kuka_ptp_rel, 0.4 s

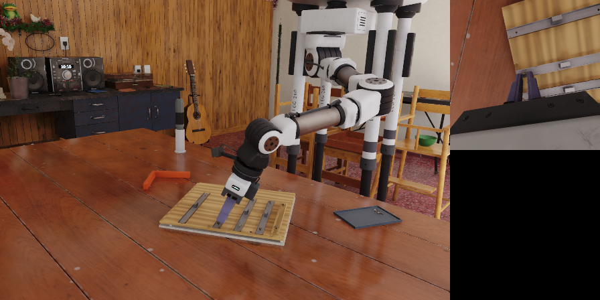R joints -52 79 98 78 -97 -62 46, 849 46 45, 16 -37 -92, -92 -39 0, 11. Torso joints 674. Base. Camera 1497 557 439, -76 -60 -27, -62 78 2

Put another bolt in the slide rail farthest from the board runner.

PTP_REL {A1 -5.06, A2 9.79, A3 5.00, A4 13.16, A5 2.79, A6 -6.27, A7 -10.58}
SET_torso({t1 -5.1})
